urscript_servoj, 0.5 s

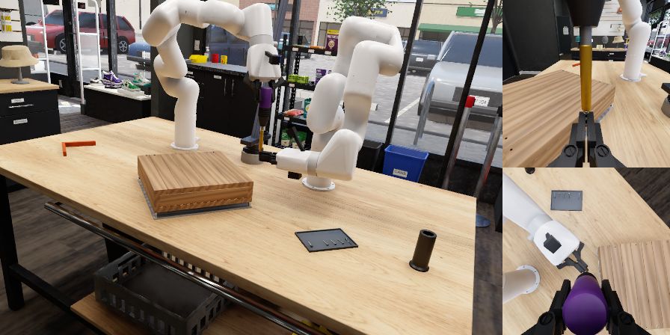R joints 169 -30 -85 102 -46 64 -136, 303 192 344, 25 32 -91, 77 -64 -2, 36. L joints -89 10 56 160 59 85 16, 303 222 148, 9 -99 -8, -100 -9 0, 2. Camera 1324 738 522, -82 -46 -34, -51 85 9
servoj([2.9542, -0.5262, -1.4795, 1.7754, -0.8072, 1.1230, -2.3671]) # right
rq_move(150) # right
servoj([-1.5582, 0.1784, 0.9741, 2.7984, 1.0270, 1.4830, 0.2856]) # left
rq_move(250) # left

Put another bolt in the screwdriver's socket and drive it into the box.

servoj([2.9571, -0.5282, -1.4871, 1.7857, -0.8120, 1.1128, -2.3611]) # right
rq_move(252) # right
servoj([-1.5594, 0.1756, 0.9750, 2.7980, 1.0281, 1.4901, 0.2860]) # left
rq_move(255) # left
